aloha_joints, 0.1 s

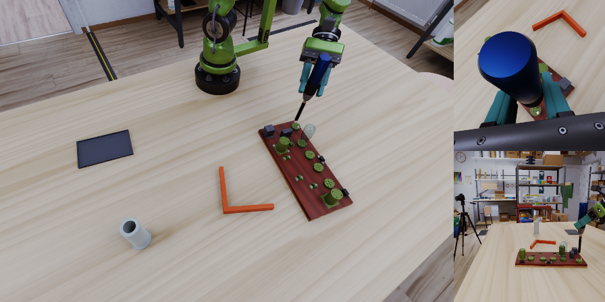R joints -38 6 4 128 -80 73 -74, 339 85 184, 53 -54 -65, -72 -70 -1, 36. Camera 622 -380 588, -45 34 -83, 52 85 7
[-0.665, 0.102, 0.075, 2.237, -1.393, 1.272, -1.296, 0.39]

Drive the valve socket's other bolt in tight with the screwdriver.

[-0.663, 0.084, 0.078, 2.273, -1.401, 1.239, -1.277, 0.01]
